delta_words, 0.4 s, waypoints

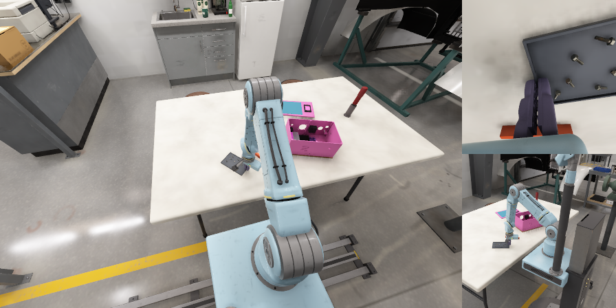R 88 787 538, 0 100 2, -80 -1 59, 3. Base. Camera 1563, 0 78 63, 100 0 0

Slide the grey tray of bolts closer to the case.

R right 4 down 2 near 3 tipnear 1 close 3 B500500500
